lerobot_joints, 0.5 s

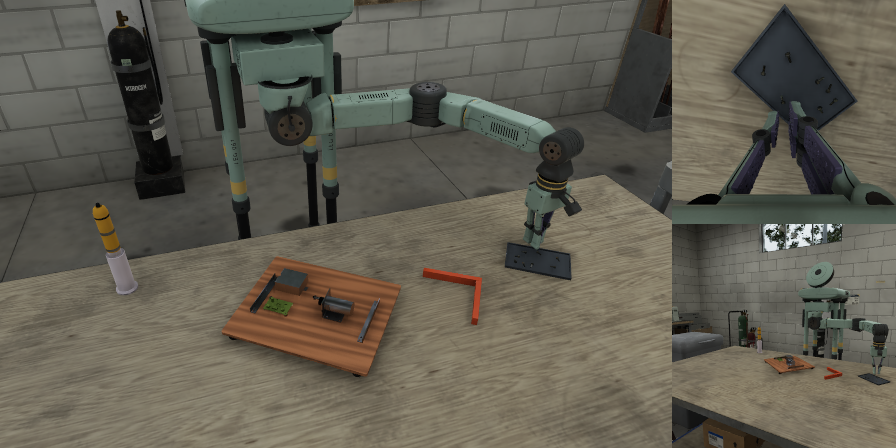R joints -87 92 90 66 88 91 12, 602 522 44, 0 0 -100, 17 -99 0, 12. Torso joints 610. Base. Camera 1392 -207 779, -78 22 -58, 28 96 -1
{"j1.pos": -87.1, "j2.pos": 92.1, "j3.pos": 89.8, "j4.pos": 65.6, "j5.pos": 88.4, "j6.pos": 91.1, "j7.pos": 11.5, "grip.pos": 10, "t1.pos": 609.9, "forward.pos": 0.0, "left.pos": 0.0, "turn_left.pos": 0.0}

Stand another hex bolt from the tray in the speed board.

{"j1.pos": -85.8, "j2.pos": 91.9, "j3.pos": 89.9, "j4.pos": 63.9, "j5.pos": 88.6, "j6.pos": 90.8, "j7.pos": 11.5, "grip.pos": 11, "t1.pos": 609.8, "forward.pos": 0.0, "left.pos": 0.0, "turn_left.pos": 0.0}
